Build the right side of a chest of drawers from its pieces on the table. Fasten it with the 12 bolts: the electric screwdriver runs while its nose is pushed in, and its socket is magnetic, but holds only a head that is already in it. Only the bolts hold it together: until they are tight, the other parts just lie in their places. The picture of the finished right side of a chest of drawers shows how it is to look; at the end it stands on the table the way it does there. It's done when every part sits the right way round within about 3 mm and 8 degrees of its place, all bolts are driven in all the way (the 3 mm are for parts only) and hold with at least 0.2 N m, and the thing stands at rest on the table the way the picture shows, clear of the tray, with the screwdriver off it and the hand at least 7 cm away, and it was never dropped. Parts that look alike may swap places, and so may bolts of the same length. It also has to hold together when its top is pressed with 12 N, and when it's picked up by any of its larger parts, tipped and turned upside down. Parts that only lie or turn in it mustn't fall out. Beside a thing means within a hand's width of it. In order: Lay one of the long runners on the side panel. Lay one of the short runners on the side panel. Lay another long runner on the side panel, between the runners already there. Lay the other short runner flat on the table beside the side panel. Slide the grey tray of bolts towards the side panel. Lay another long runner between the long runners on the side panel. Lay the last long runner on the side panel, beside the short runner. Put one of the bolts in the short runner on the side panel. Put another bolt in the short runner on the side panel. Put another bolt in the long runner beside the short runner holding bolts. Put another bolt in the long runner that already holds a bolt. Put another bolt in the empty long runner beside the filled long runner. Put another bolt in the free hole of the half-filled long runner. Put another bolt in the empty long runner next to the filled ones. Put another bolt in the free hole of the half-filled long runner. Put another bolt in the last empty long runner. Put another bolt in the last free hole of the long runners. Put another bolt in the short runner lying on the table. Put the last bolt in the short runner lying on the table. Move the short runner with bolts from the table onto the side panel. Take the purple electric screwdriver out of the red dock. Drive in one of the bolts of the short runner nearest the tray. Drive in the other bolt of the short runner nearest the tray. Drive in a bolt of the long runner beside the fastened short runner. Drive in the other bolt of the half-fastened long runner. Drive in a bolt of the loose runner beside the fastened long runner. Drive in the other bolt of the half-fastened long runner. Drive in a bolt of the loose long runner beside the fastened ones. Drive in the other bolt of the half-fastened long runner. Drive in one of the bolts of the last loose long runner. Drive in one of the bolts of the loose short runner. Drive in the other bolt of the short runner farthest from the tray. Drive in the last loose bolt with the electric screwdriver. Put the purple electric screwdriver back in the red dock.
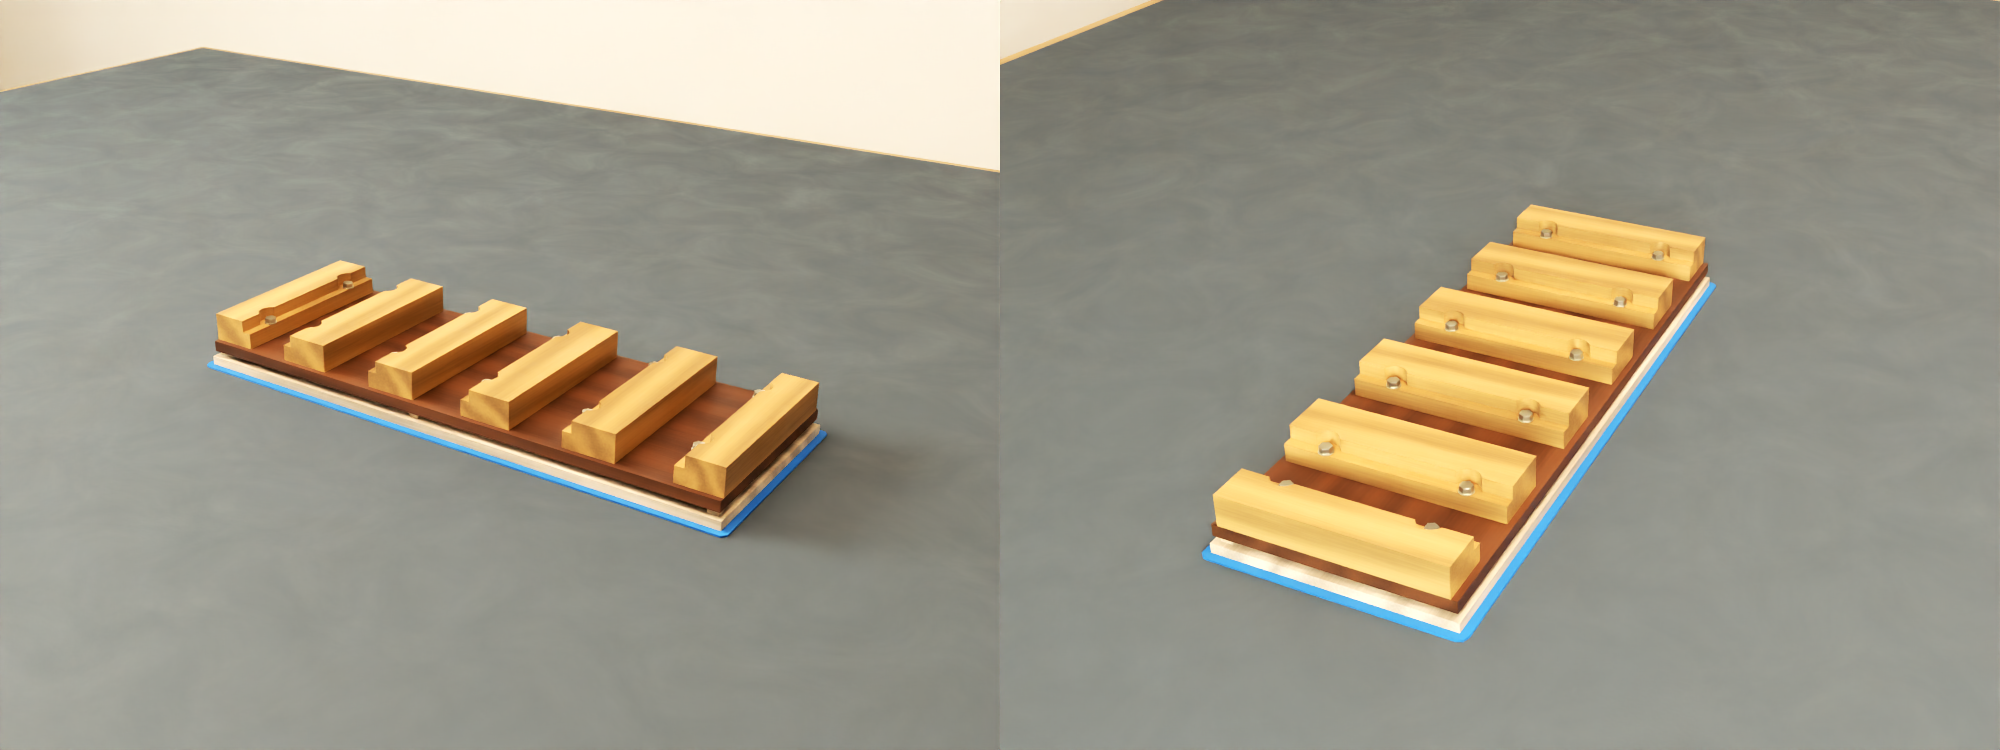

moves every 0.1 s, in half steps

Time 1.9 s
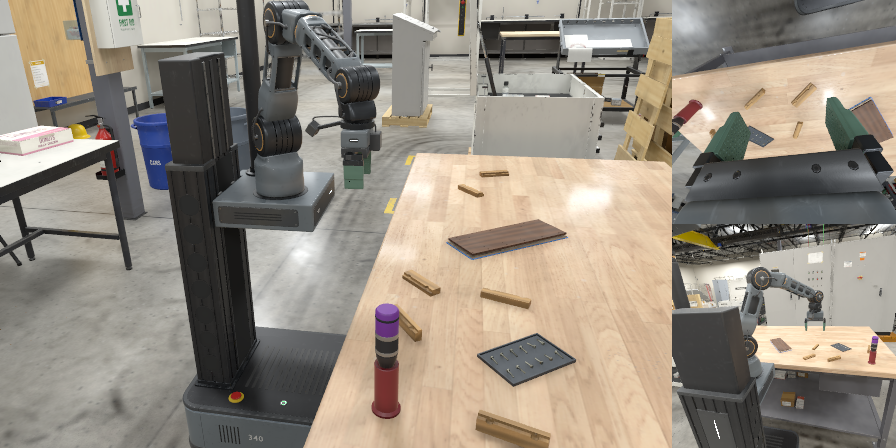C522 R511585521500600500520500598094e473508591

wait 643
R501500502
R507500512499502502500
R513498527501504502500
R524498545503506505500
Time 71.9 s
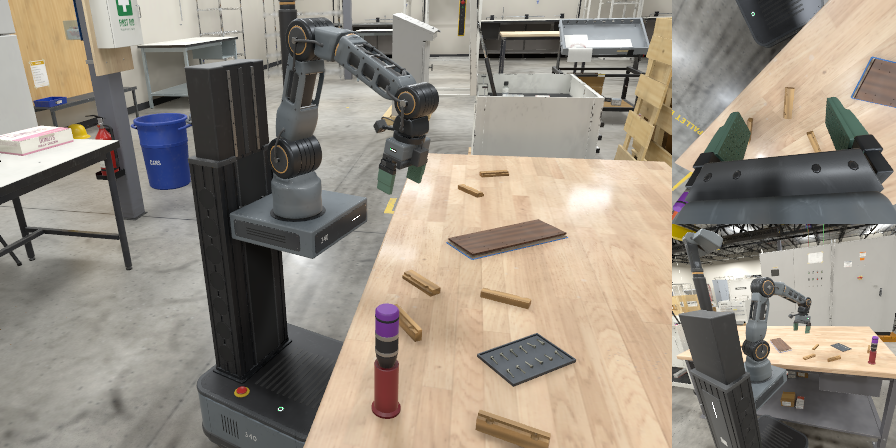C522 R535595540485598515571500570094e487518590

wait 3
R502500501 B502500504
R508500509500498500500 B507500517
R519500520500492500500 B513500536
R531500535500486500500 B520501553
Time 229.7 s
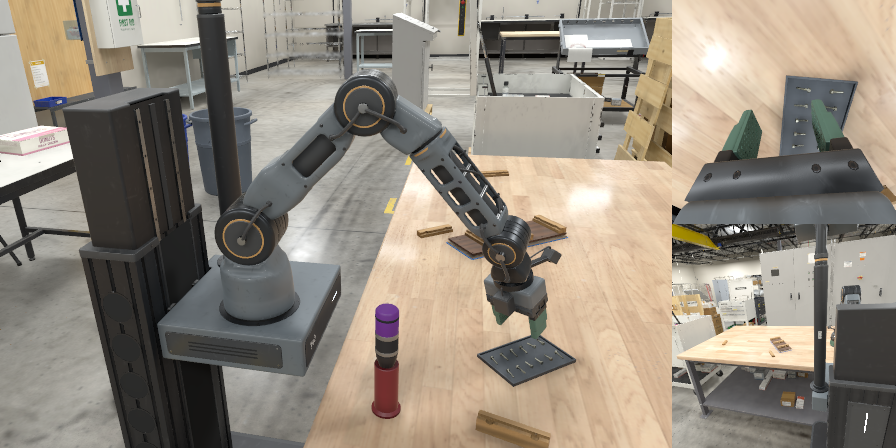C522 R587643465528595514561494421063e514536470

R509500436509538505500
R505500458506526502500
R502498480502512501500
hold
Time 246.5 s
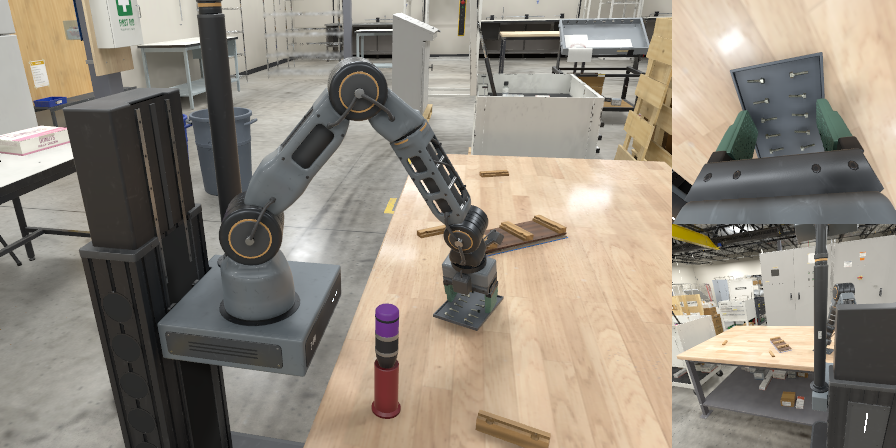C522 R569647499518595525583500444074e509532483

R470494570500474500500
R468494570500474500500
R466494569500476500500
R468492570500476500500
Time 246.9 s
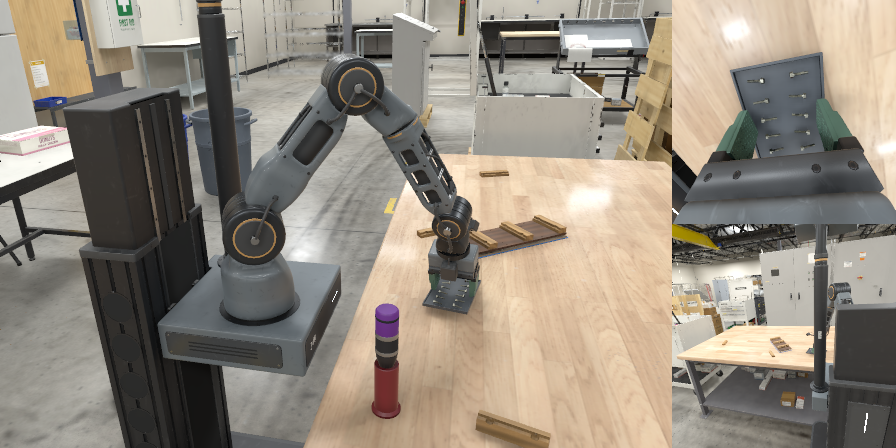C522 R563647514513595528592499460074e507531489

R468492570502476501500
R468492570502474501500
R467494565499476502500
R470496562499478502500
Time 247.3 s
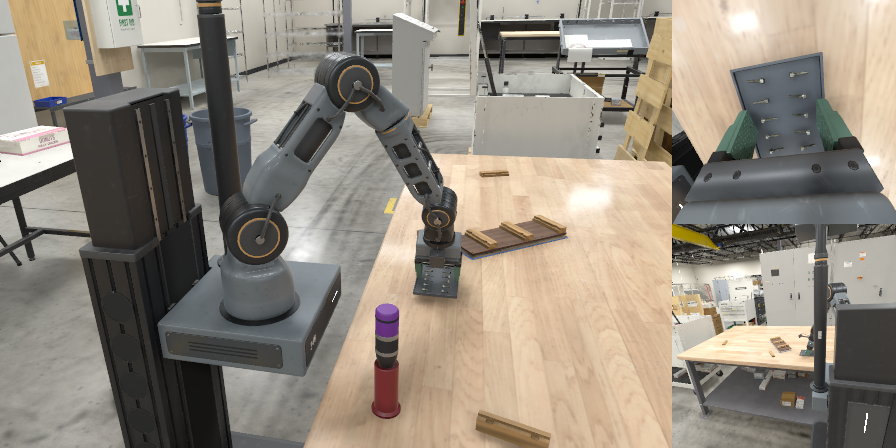C522 R557646529507595530597500477074e505531496

R477500556500480500500
R481502547500482500500
R484504533500488500500
R487506521500492500500
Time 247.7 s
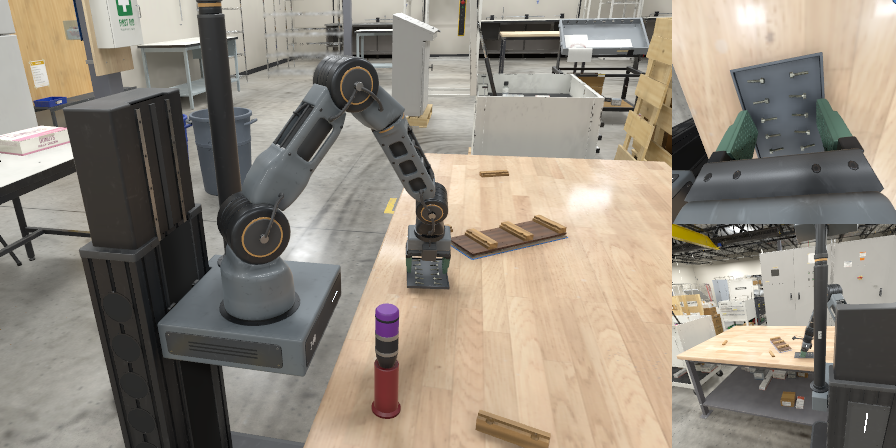C522 R553647538503595531599500489074e505532501

R492506512500494500500
R498504506
R500502500
R500502500
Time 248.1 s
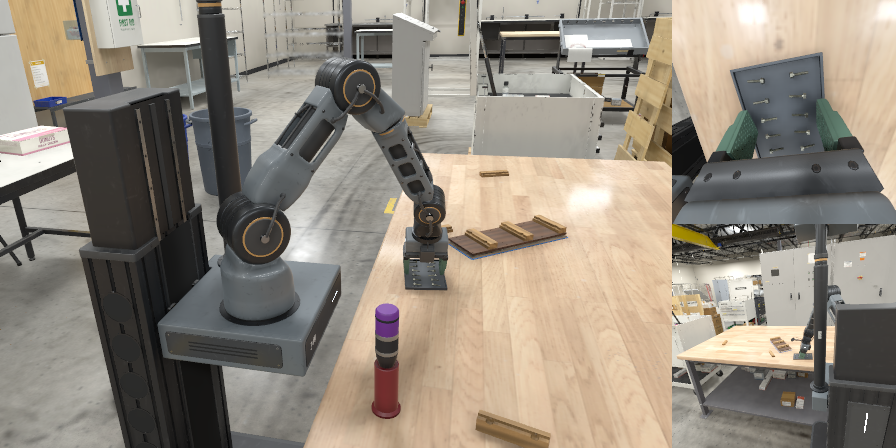C522 R551650541502595531600500492074e506533503

R498500499
R498500499
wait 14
R498500499500500500490
hold
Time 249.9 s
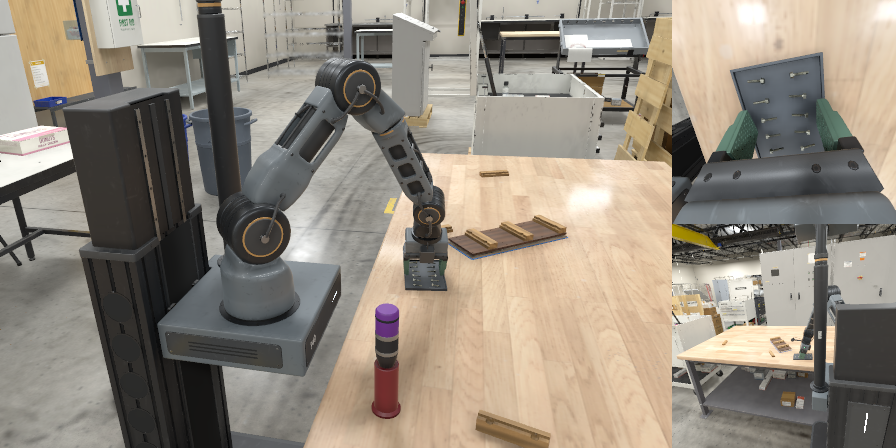C522 R551650541502595531600500492074e506533503

hold
hold
hold
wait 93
R500498500
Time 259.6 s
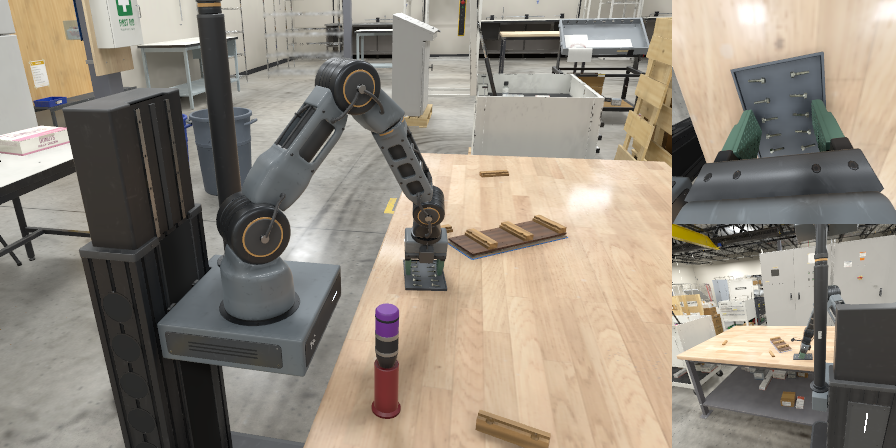C522 R551650541502595531600500492064e506533503

R501494498
R501488498
R500484500
R501484498
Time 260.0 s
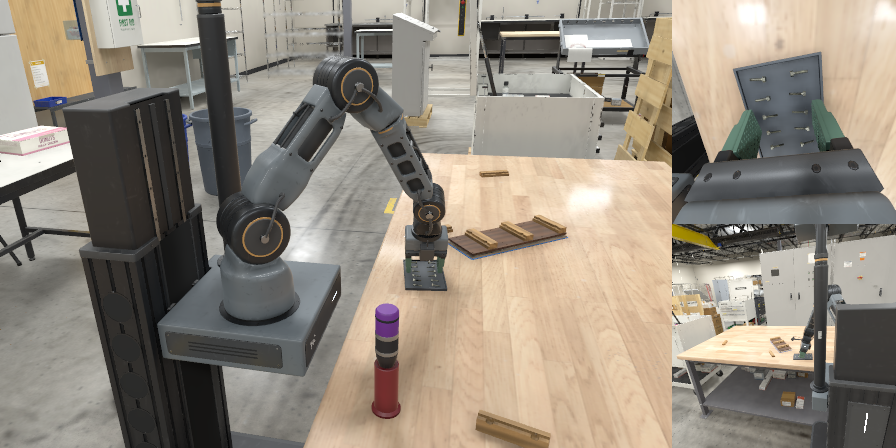C522 R551648541502595531600500492064e505532502

R500486494500498500474
R503488478502494501500
R505488462502490501500
R511488438502486501500
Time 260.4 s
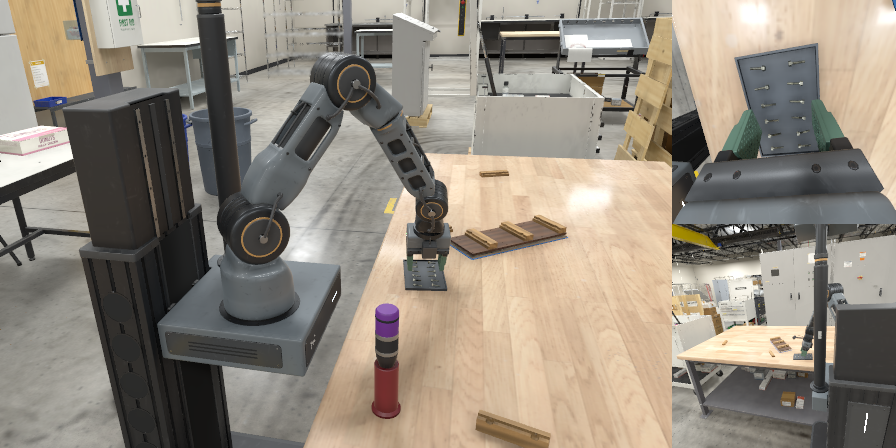C522 R552645536501595532600500496059e504531499

R513488416503482503500
R515490404503478503500
R514492400503476503500
R514494400504476501500
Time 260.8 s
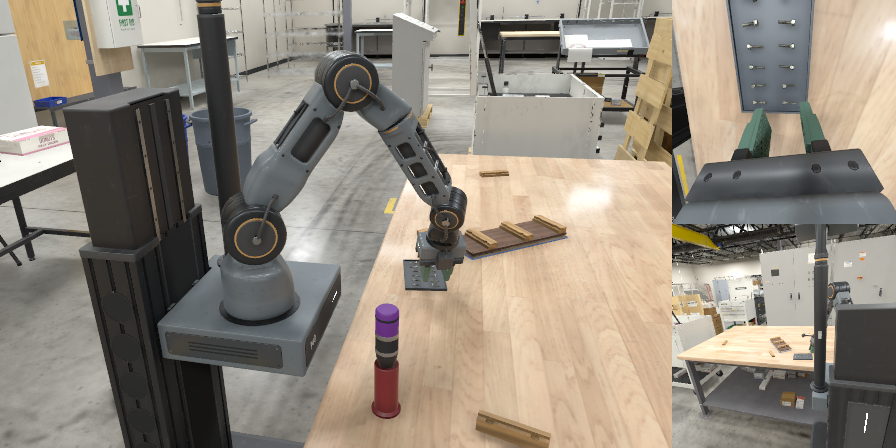C522 R554643518495594534599502511038e506529489

R515494396504476501500
R516496392503474503500
R515498391503474503500
R515500391503476503500
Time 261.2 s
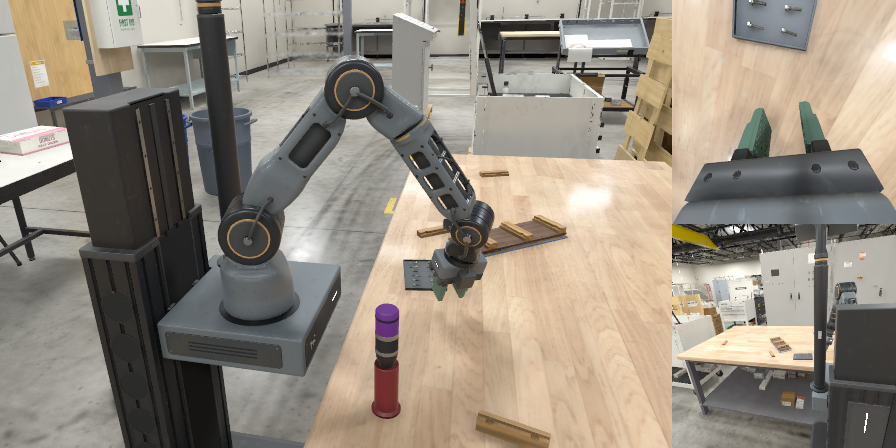C522 R557642496487593536596502528038e509531479

R516498392503476503500
R518498395503474503500
R517498396503474503500
R516496394503476503500
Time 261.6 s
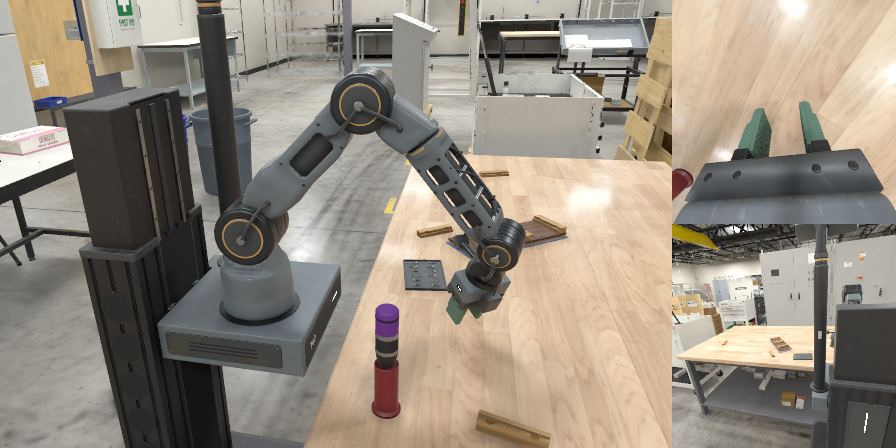C522 R561641474479591536589503545038e513535468

R516494392503476503500
R516494392504474501500
R514496393502474501500
R514498393501476502500
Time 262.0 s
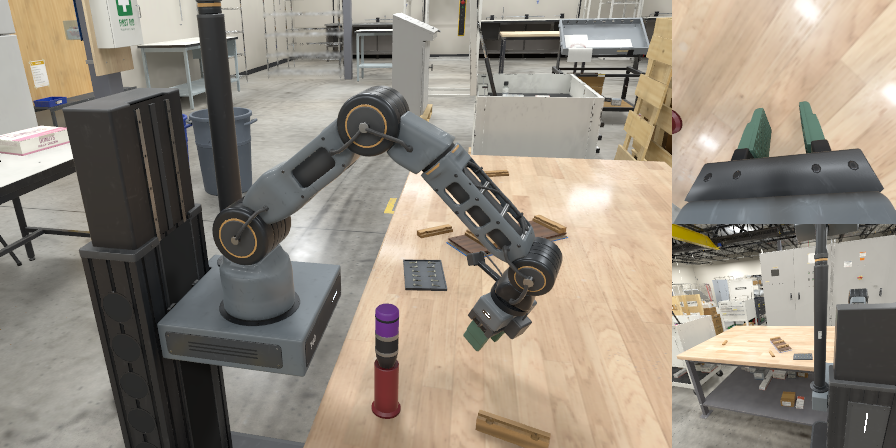C522 R564640451472590534580502560038e516542458

R514498393503476503500
R516496394503476503500
R518496395503476503500
R518496395503474503500
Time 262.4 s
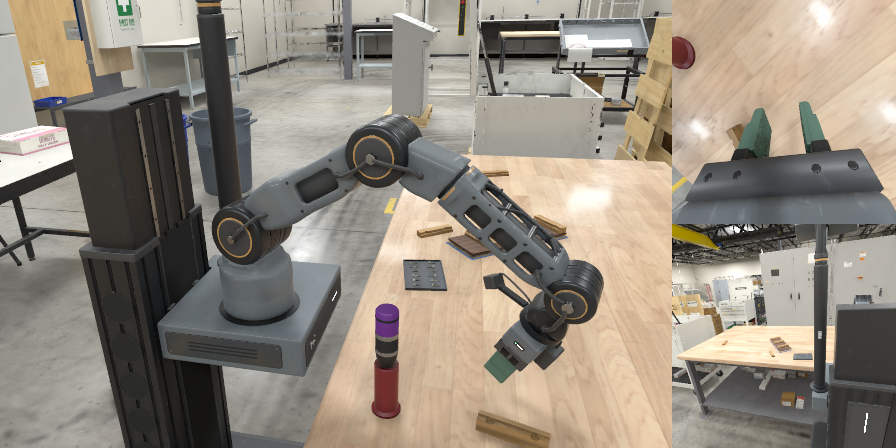C522 R567639429465588531568501573038e520552448

R518500395504474501500
R515500402502478501500
R514500414501480502500
R511498436501484502500
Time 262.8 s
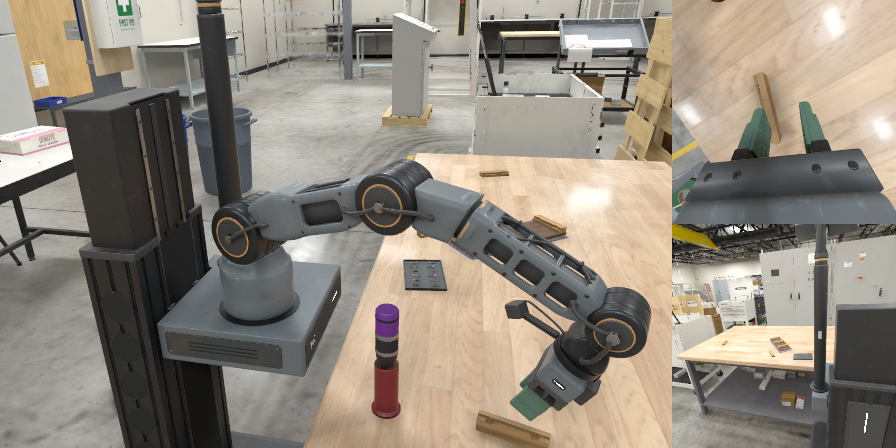C522 R570638408459587527555500583038e523568439

R507498456502490501500
R505498478500494500500
R502500492
hold
